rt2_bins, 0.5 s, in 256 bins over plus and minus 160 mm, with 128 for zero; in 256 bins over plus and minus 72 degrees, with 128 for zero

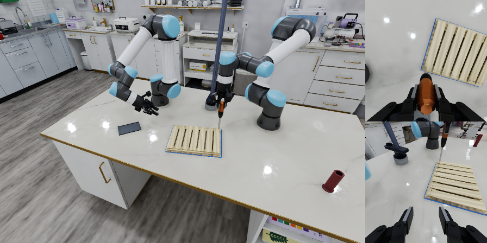R 373 -271 143, -39 68 -62, 87 50 0, 50. L 265 125 211, 2 0 -100, 50 -87 1, 29. Camera 1223 292 805, -73 -32 -60, -39 92 -3

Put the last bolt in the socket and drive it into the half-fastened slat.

0 128 128 128 128 128 128 106 128 128 127 128 128 128 225
